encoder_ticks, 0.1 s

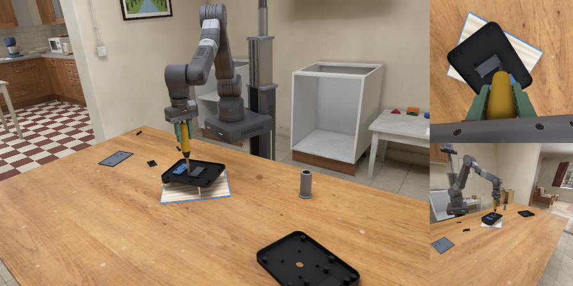R joints -46 45 64 -1 73 -48, 519 375 223, 0 -3 -100, 100 7 -1, 34. Torso joints 449. Base. Camera 931 1305 630, -46 -79 -40, -85 53 -8
1525,2560,2774,2031,2874,1504,34,449,0,0,2048

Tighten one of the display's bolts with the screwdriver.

1525,2561,2779,2031,2864,1505,0,449,0,0,2048
